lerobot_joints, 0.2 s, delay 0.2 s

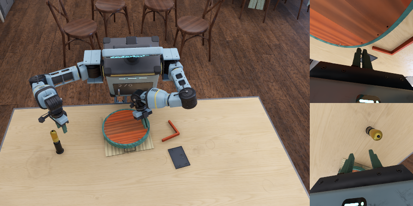R joints 115 71 -69 106 -86 108 -100, 456 -414 247, -1 0 -100, -71 -71 1, 44. L joints 124 14 -105 131 71 -98 147, 366 68 120, 37 21 -90, -49 87 0, 6. Torso joints 388. Base. Camera 1505 -17 1495, -70 8 -71, 9 100 3
{"right_j1.pos": 114.5, "right_j2.pos": 71.2, "right_j3.pos": -68.7, "right_j4.pos": 106.1, "right_j5.pos": -86.0, "right_j6.pos": 107.8, "right_j7.pos": -99.9, "right_grip.pos": 40, "left_j1.pos": 123.6, "left_j2.pos": 13.9, "left_j3.pos": -104.7, "left_j4.pos": 131.0, "left_j5.pos": 70.8, "left_j6.pos": -97.6, "left_j7.pos": 147.4, "left_grip.pos": 6, "t1.pos": 388.4, "forward.pos": 0.0, "left.pos": 0.0, "turn_left.pos": 0.0}

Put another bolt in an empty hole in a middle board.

{"right_j1.pos": 114.5, "right_j2.pos": 71.2, "right_j3.pos": -68.7, "right_j4.pos": 106.1, "right_j5.pos": -86.0, "right_j6.pos": 107.7, "right_j7.pos": -99.9, "right_grip.pos": 40, "left_j1.pos": 121.3, "left_j2.pos": 11.8, "left_j3.pos": -107.1, "left_j4.pos": 129.7, "left_j5.pos": 68.1, "left_j6.pos": -97.5, "left_j7.pos": 148.5, "left_grip.pos": 0, "t1.pos": 388.4, "forward.pos": -0.1, "left.pos": 0.2, "turn_left.pos": 0.0}
